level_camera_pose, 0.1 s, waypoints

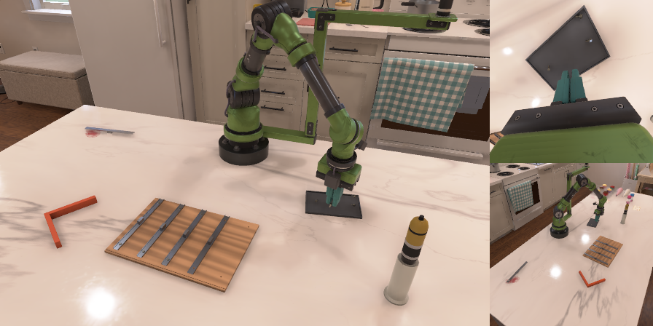R 227 585 733, 2 99 14, 82 6 -57, 6. Camera 632, 0 54 84, 100 1 0
R557646433502599514582506443006

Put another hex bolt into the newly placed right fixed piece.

R547646424512596524569509428000
